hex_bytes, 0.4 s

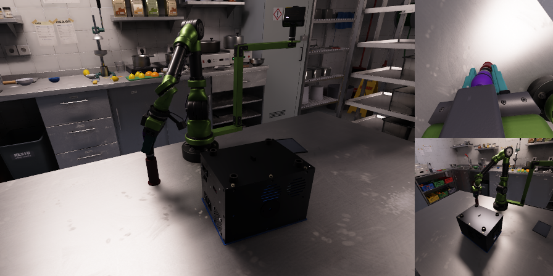R -224 372 743, -40 92 -1, 7 4 100, 35. Camera 524, -1 42 91, 100 3 0

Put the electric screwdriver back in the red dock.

7FA80080C800800800631
